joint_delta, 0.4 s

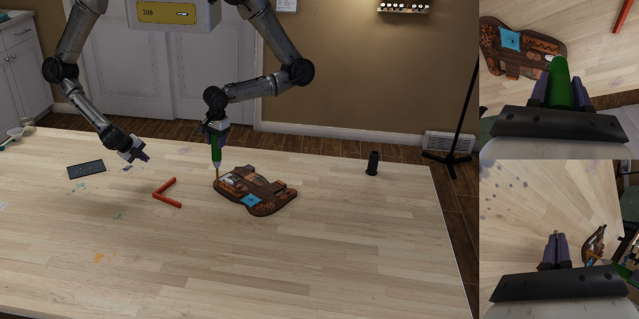R joints 14 35 -76 90 71 -58 -8, 163 -118 863, -49 40 -77, -58 51 63, 2. L joints -15 38 -47 125 12 -86 28, 168 180 969, 2 -1 -100, -47 -88 0, 37. Torso joints 717. Base. Camera 1524 551 1780, -83 -17 -53, -20 98 0

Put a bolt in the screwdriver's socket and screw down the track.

R490428543434554491758499 L499501500497500506499463
